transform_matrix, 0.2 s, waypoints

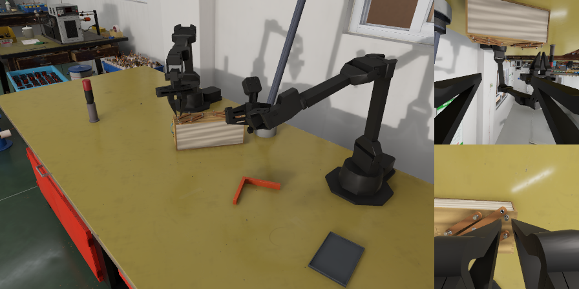R 378 -132 165, 1 3 -100, 92 -39 0, 13. L 315 114 237, -29 -91 -28, 95 -31 1, 66. Camera 1002 781 664, -58 -64 -50, -74 67 1
right matrix: 0.394 0.919 0.008 0.378 0.919 -0.394 0.029 -0.132 0.030 -0.004 -1.000 0.165; gripper: 0.013
left matrix: 0.100 0.951 -0.292 0.315 0.263 -0.309 -0.914 0.114 -0.960 0.014 -0.281 0.237; gripper: 0.066

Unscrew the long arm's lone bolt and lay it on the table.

right matrix: 0.396 0.918 0.009 0.379 0.918 -0.396 0.030 -0.132 0.031 -0.003 -1.000 0.163
left matrix: 0.098 0.951 -0.293 0.315 0.263 -0.309 -0.914 0.114 -0.960 0.013 -0.281 0.237
